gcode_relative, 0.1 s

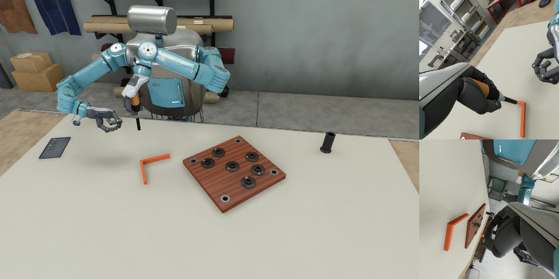R 577 -80 913, 54 69 -48, -78 63 2, 0, tips 18 40 106, 19 53 107, 7 45 66. L 586 40 1028, 1 -1 -100, -95 31 -1, 20, tips 15 -22 125, 24 -59 126, 6 -56 126. Base. Camera 1351 481 1550, -76 -16 -63, -18 98 -3

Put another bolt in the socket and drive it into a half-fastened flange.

T1 G91 G1 X0.1 Y-16.6 Z-3.3 A-1.5 B2.1 C-6.6 S7.1
T1 M100 (thumb) -0.2 -1.6 0.0
T1 M100 (index) -0.1 1.2 -0.2
T1 M100 (middle) 0.0 -0.3 -2.4
T2 G91 G1 X-0.4 Y20.2 Z-7.3 A0.7 B0.0 C-0.4 S5.2
